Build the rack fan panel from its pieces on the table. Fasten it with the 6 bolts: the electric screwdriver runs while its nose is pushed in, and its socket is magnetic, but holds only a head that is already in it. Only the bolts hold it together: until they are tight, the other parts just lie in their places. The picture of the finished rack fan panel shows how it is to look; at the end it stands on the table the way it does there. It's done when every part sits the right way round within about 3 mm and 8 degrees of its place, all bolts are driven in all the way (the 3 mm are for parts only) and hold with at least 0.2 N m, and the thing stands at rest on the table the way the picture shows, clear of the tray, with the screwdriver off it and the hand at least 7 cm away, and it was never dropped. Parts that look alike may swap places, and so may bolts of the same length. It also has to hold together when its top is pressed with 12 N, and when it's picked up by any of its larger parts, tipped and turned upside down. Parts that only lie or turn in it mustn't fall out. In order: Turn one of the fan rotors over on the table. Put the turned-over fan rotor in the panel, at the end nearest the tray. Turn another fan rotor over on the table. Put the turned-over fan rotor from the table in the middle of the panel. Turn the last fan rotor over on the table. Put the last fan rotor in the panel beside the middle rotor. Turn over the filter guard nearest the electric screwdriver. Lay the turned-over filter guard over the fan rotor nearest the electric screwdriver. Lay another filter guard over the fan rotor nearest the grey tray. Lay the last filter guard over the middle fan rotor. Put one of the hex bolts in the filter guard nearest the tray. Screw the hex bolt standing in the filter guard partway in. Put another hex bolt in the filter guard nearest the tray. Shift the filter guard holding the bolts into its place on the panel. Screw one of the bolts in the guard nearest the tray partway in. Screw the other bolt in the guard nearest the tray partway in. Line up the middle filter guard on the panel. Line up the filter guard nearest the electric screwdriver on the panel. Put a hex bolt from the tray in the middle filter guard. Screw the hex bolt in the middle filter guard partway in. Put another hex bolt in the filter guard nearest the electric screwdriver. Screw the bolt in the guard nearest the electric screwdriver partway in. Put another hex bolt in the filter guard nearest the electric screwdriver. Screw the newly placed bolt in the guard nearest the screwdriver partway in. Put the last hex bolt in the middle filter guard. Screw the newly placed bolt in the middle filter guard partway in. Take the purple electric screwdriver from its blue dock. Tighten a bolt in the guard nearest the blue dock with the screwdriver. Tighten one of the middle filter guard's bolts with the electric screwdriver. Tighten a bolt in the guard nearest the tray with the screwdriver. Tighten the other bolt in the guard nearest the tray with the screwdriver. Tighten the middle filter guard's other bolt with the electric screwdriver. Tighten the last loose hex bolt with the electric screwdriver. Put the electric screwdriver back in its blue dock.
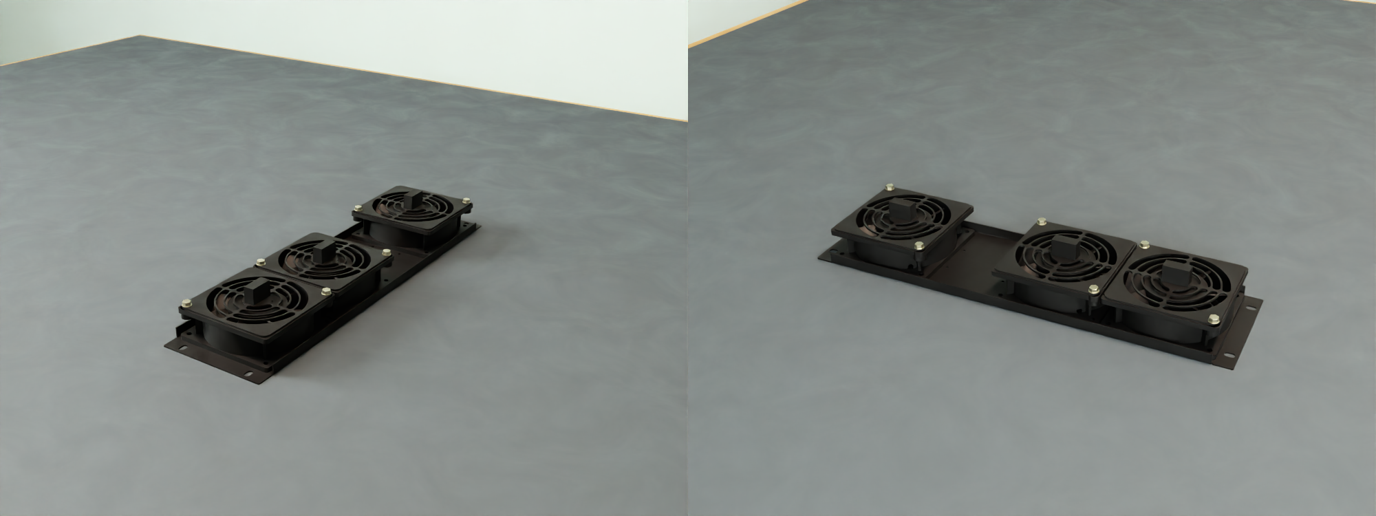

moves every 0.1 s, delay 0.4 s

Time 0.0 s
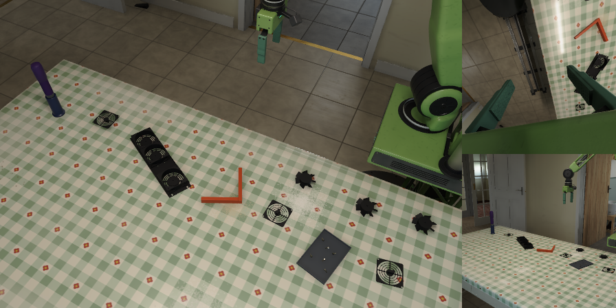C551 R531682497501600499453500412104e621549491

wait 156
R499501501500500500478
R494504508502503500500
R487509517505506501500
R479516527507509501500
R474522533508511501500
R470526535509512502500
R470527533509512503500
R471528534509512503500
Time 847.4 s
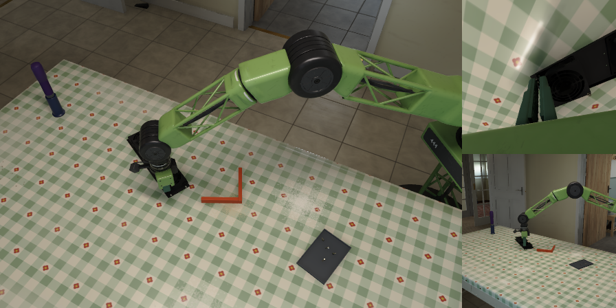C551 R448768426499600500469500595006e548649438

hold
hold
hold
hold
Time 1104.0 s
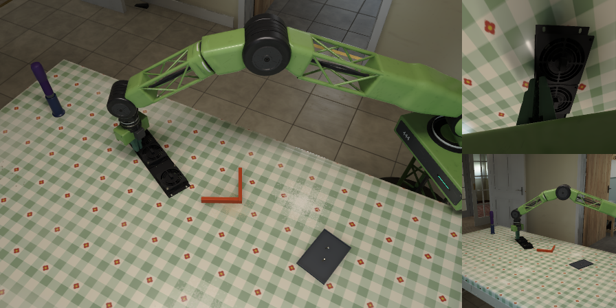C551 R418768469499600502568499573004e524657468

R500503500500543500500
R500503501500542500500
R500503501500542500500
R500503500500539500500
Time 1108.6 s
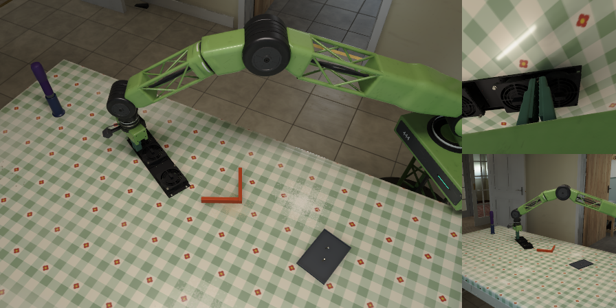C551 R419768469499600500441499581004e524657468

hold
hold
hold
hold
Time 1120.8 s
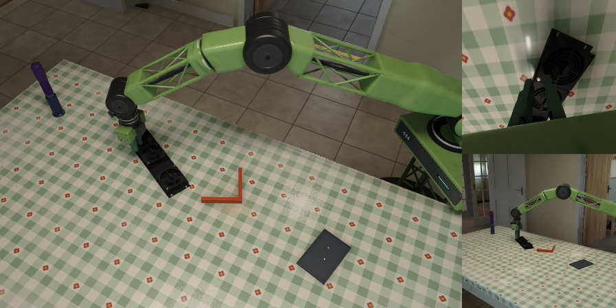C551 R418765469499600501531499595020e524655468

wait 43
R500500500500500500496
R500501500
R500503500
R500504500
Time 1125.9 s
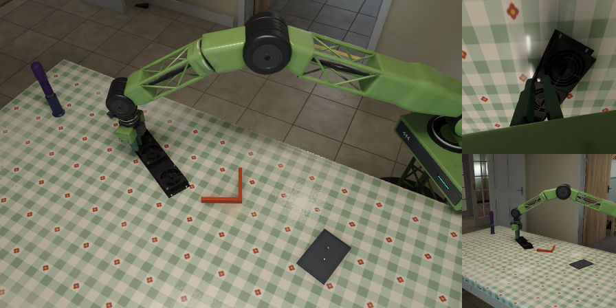C551 R418766469499600501529499596016e524655468

R499503500
hold
hold
hold
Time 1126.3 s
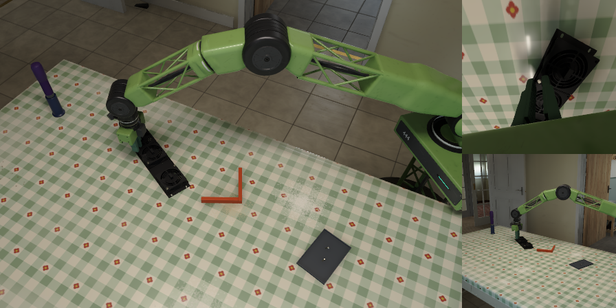C551 R418767469499600501529499596013e524656468

hold
hold
hold
hold
hold
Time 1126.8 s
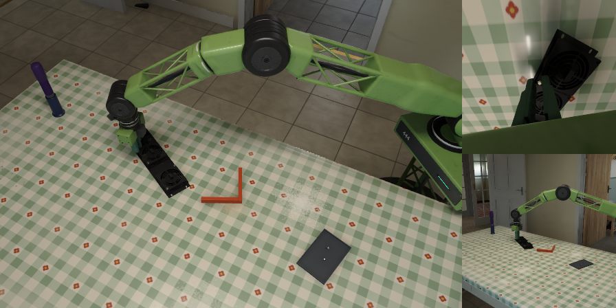C551 R417768469499600501529499596013e524657468

hold
hold
hold
R501500501
hold
R500500501
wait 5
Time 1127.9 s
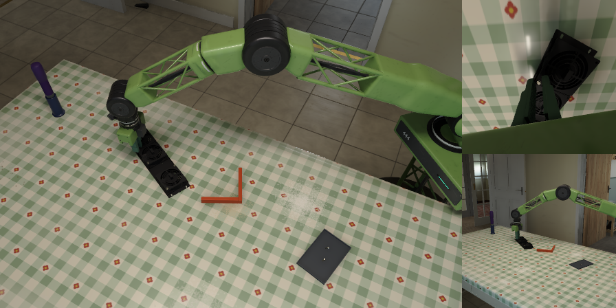C551 R418768469499600501529499596013e524657468

hold
hold
hold
hold
R500500500500500500487
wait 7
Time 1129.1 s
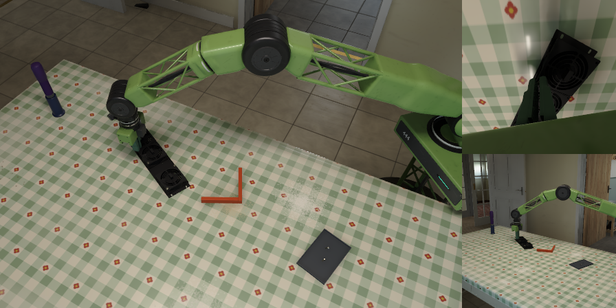C551 R418768469499600501529499596005e524657468

hold
hold
hold
hold
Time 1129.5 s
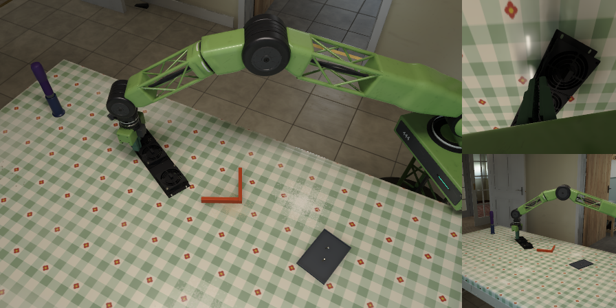C551 R418768469499600501529499596005e524657468

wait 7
R500501500
R499502499500502500500
R499502499500510500500
R499503499500520500500
R500503500500531501500
R500503500500539501500
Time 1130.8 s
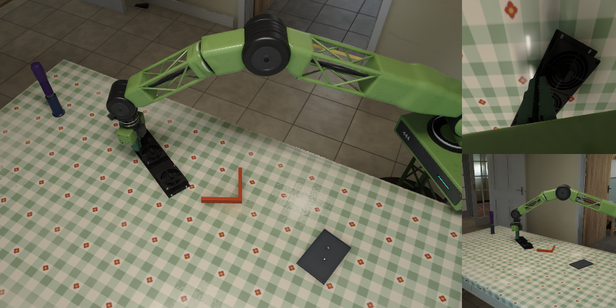C551 R418768469499600501529499596005e524657468

R500503500500542500500
R500503500499542500500
R501503500500542500500
R501503500500542500500
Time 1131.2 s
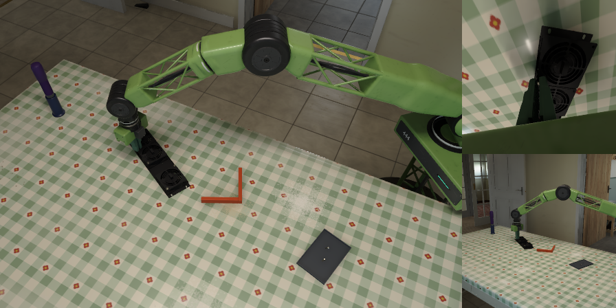C551 R417768470499600501560499580005e524657468

R501503500500542500500
R501503500499543500500
R501502500500543500500
R501502500500542500500
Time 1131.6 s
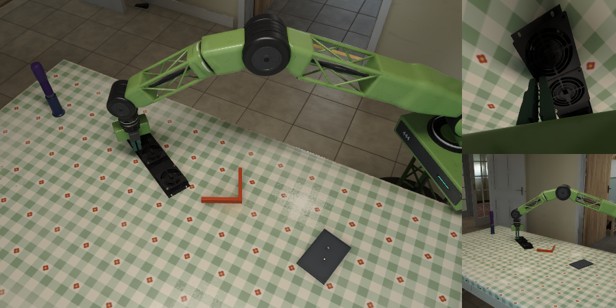C551 R418768470500600502595500530005e524657468

R501502500500540500500
R501502500499534500500
R501502500499525499500
R501502500500514499500
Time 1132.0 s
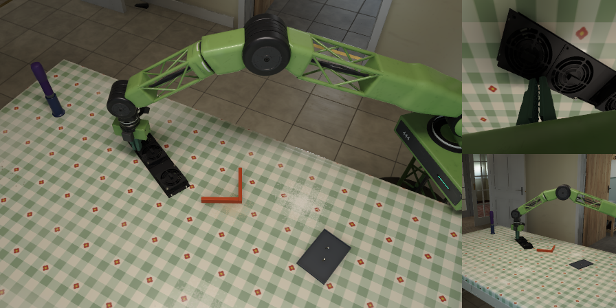C551 R418768471500600501595500469005e524657468

hold
hold
hold
hold
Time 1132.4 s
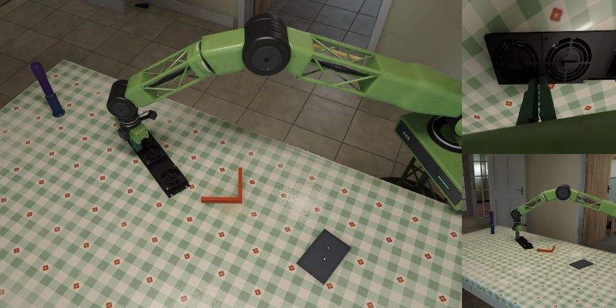C551 R419768471501600500573500431005e524657468

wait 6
R500502500500502500500
R500502500500511500500
R501502499500522500500
R501502499500533500500
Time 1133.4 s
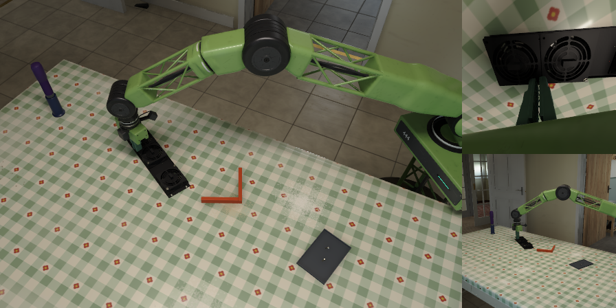C551 R419768471501600501571500430005e524657468

R501502499499539500500
R500502499499541500500
R500502500500542500500
R501502499500543500500
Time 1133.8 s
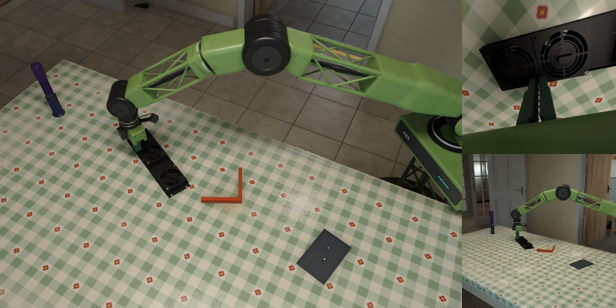C551 R419768471501600501554500416005e524657468

R501502499499543500500
R501502499499542500500
R501502499500542500500
R501502499500543500500
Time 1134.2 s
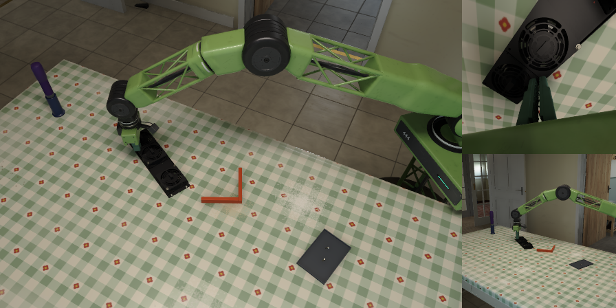C551 R420768470501600500496500400005e524657468

R501502499499543500500
R500502499499542500500
R500502499500542500500
R500502499500542500500
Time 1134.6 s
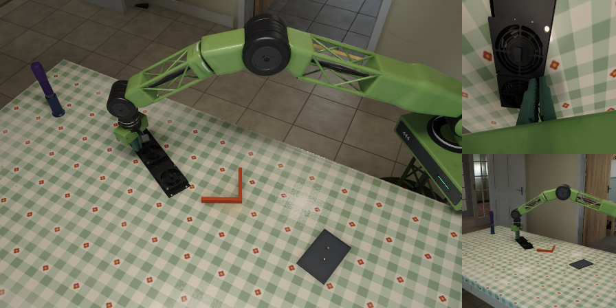C551 R420768469500600500438500422005e524657468

R500502499499543500500
R500502500499543500500
R499502500500542500500
R499502500500542500500
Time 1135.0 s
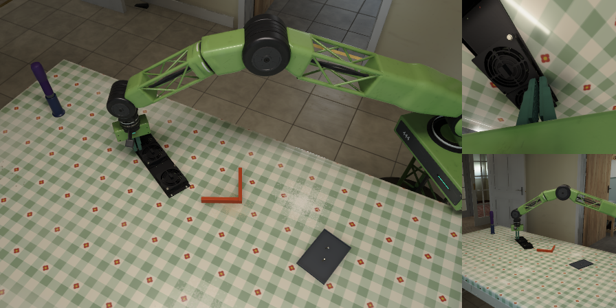C551 R420768469500600500404500473005e524657468

R499502499500543501500
R498502499500543501500
R499502500500542500500
R499502500499542501500
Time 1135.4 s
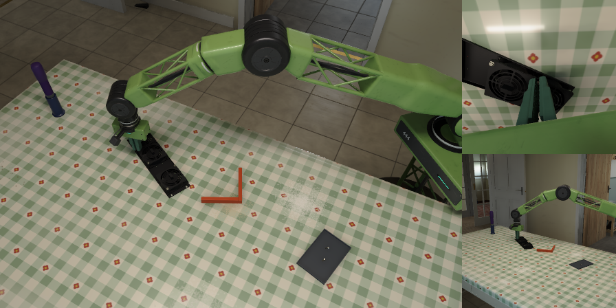C551 R419768468500600500406500534005e524657468

R499502500500539501500
R500502500500532500500
R500502500500522500500
hold
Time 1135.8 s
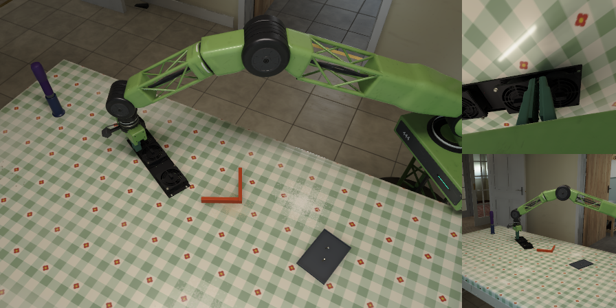C551 R418768468499600500444500583005e524658468

hold
hold
hold
hold
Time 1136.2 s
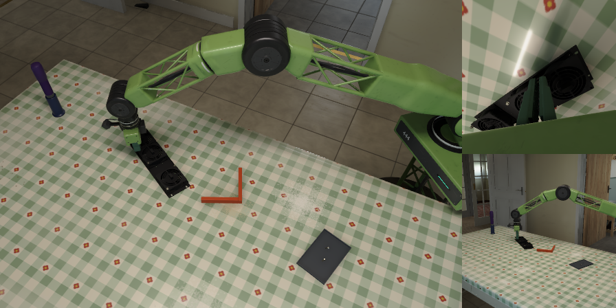C551 R418768469499600501481499598005e524657468

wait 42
R500501500
R500500500
hold
R500500500500500500514
R500500500500500500505
hold
hold
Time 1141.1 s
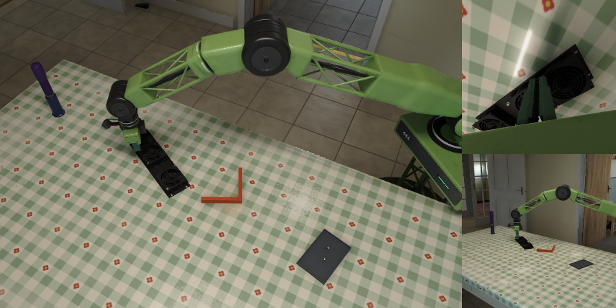C551 R418768469499600501481499598005e524657468

hold
hold
hold
hold
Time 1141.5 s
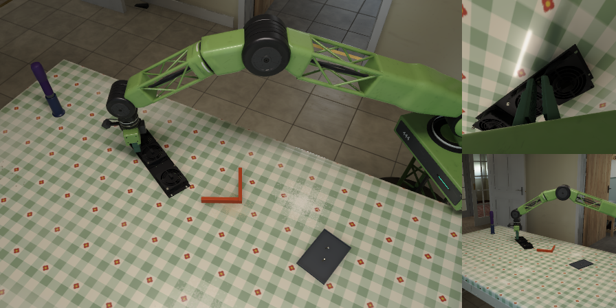C551 R418768469499600501481499598011e524657468

hold
hold
hold
hold
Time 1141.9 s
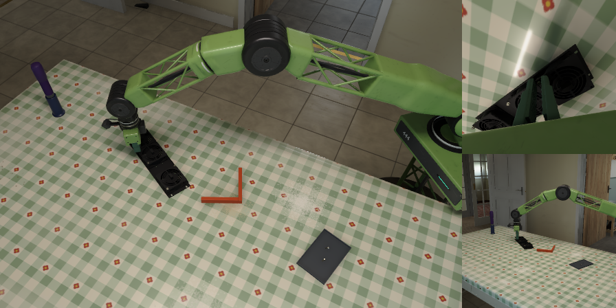C551 R418768469499600501481499598011e524657468

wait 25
R499496500
R499487500
R503481499501497499500
R514480497504488497500
R526485495507480495500
R534487494508474493500
R537491494509470490520
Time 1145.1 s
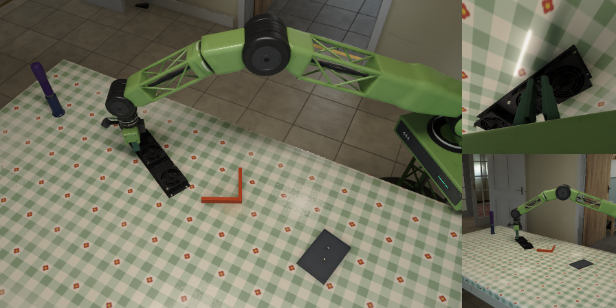C551 R418766469499600501481499598011e524656468

R539493494509468489500
R540493494509468488500
R540492494508468487500
R538495493508469486500
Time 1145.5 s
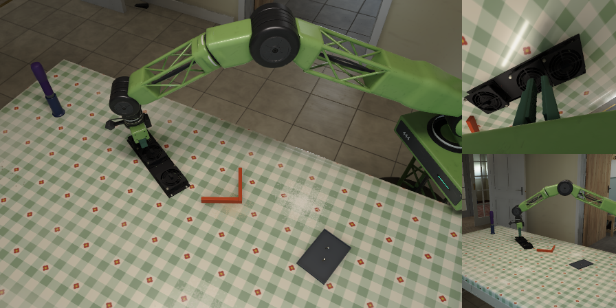C551 R425759467503600507461494592011e528645463

R538495495507469486500
R537495494507469485500
R537495494507470484500
R536496492507470484500
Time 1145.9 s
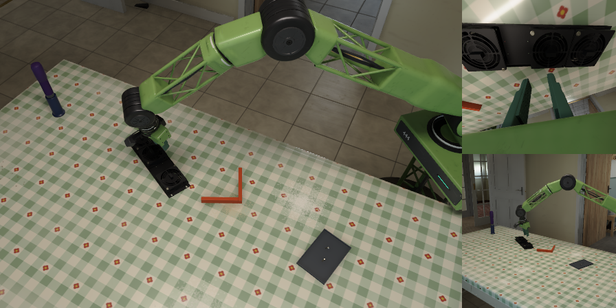C551 R445756463513596525419495558031e534634455

R537496492506471483500
R536498491506471482500
R535498493506471481500
R534497494506472480500
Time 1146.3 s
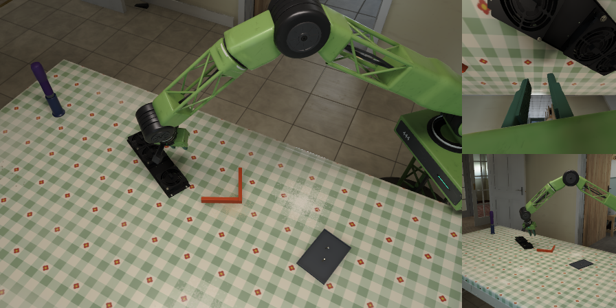C551 R461754461517590541402511517031e540626447

R534497494506473480500
R534498493506473480500
R533499494506473479500
R532501494507474478500
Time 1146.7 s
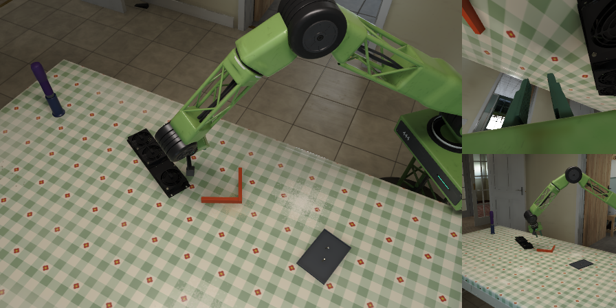C551 R477753457517581556410536476031e545620438

R533502494507475478500
R534502493506475478500
R534504493506475477500
R533505492507476477500
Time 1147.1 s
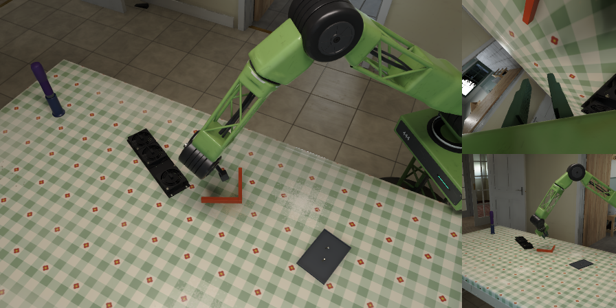C551 R492751455514571569441562448031e550616430

R531505493508477477500
R530504494508477476500
R530505494508477476500
R530505494508477476500
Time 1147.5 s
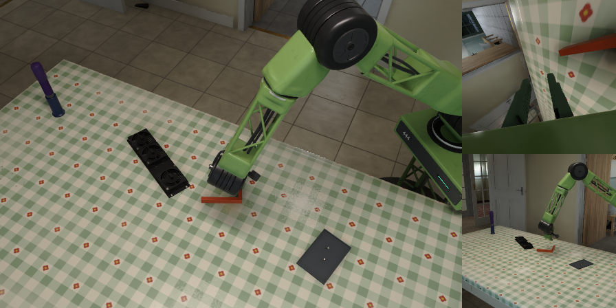C551 R506752453508561579487579441031e554614421

R530505494509478476500
R530506494509478476500
R531506494509478475500
R530506494510479475500
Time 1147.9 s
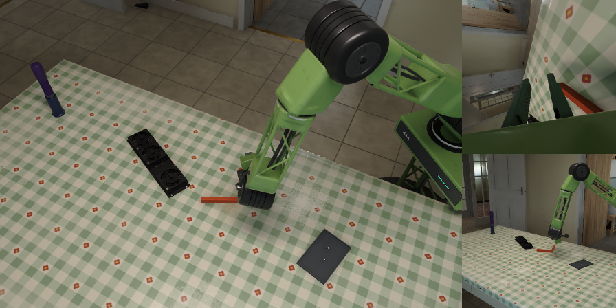C551 R519754450498550586535581454031e557615411

R529506495511479475500
R528506495511479475500
R527506494511480476500
R525507492511481477500
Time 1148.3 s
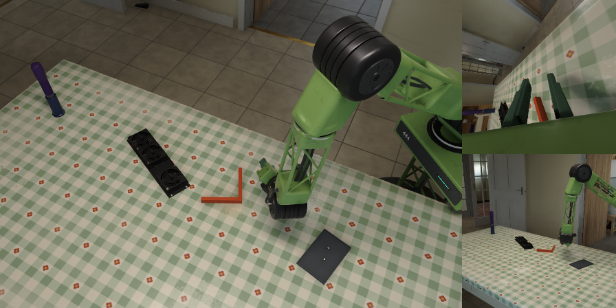C551 R530756447486543589570568478031e560617401

R522507493510484479500
R518505496508487484500
R512505497505491489500
R507503499503495493500
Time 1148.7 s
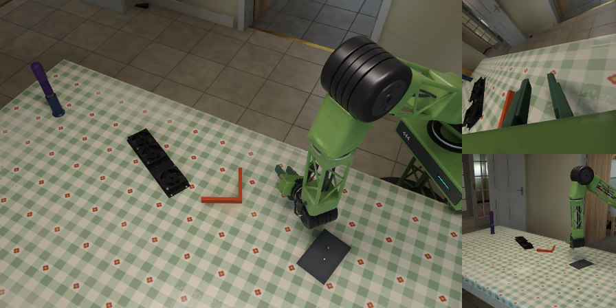C551 R543759444471537588593533517031e563621390

R504501500
hold
hold
hold
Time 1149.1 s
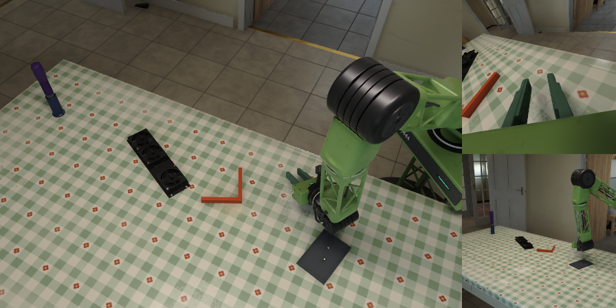C551 R551761442462535586592506539031e565626382

hold
B501499502
B503497507
B507493515
B511489524
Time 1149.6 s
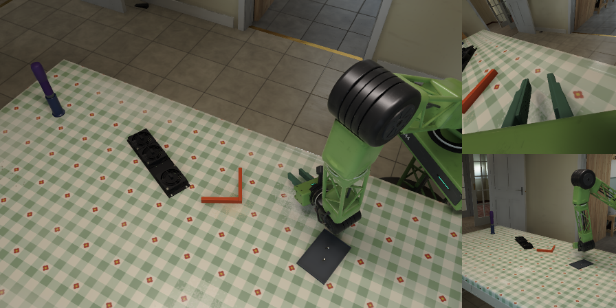C551 R552762442461535585592503540031e566626381

B515485533
B518480541
B521475548
B524471555
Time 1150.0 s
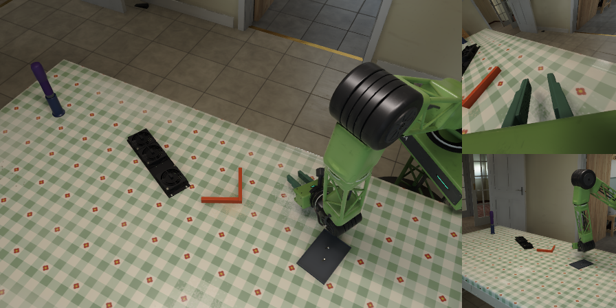C551 R550762438459535584590503543031e566626379

B526466561
B527461567
B528455572
B527451576
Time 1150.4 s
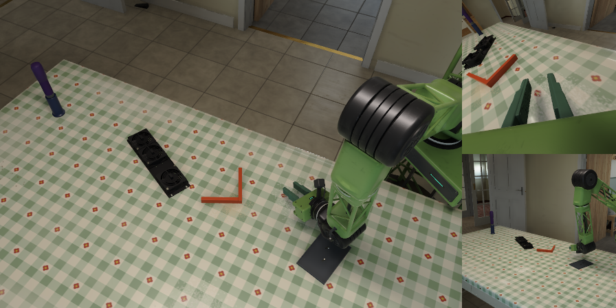C551 R545761426448535578584503554031e568626369

B526447579
B524443582
B520440583
B517438583
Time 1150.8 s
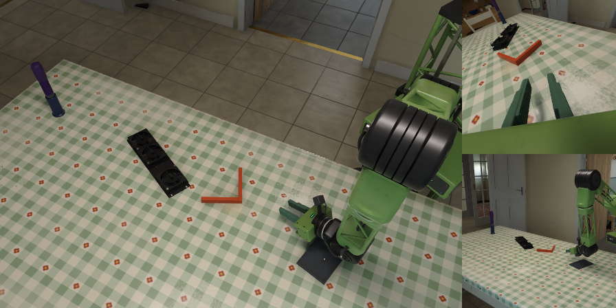C551 R540762409436535568573503568031e573626357

B513438583
B509439582
B505441579
B501444576
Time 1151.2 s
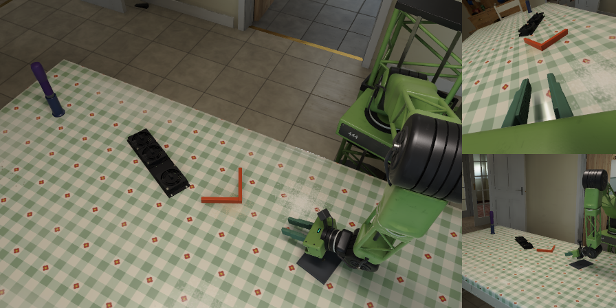C551 R539762391420535548552503585031e584626349

B498447572
B496452567
B494457562
B492463556
